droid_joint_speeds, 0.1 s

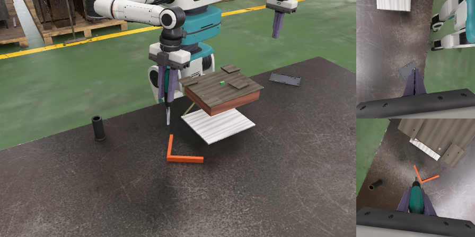R joints 115 77 -113 97 -92 93 -84, 424 -498 239, 1 -14 -99, 98 21 -2, 27. L joints 95 58 -86 124 -84 95 -24, 368 230 244, 0 0 -100, -100 0 0, 2. Torso joints 395. Base. Camera 1111 -1067 802, -60 54 -59, 67 74 0

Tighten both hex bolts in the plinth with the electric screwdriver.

[-0.29, 0.13, -0.09, -0.40, -0.15, -0.33, 0.14, 1.00, 0.00, 0.00, 0.00, 0.00, 0.00, 0.00, 0.00, 1.00, 0.000, 0.000, 0.000, 0.00]
